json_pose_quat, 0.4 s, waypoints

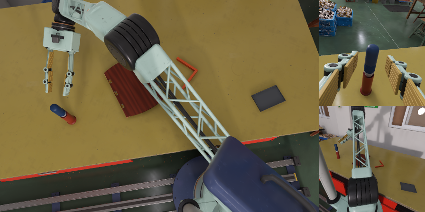R 539 690 247, -84 29 -47, 32 95 0, 61. Base. Camera 97 311 1235, 30 -3 -95, -13 -99 -1
{"arm": {"position": [0.539, 0.690, 0.247], "rotation": [0.509, -0.140, -0.845, -0.086], "gripper": 0.061}, "base": [0.000, 0.000, 0.000]}

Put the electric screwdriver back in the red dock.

{"done": true}
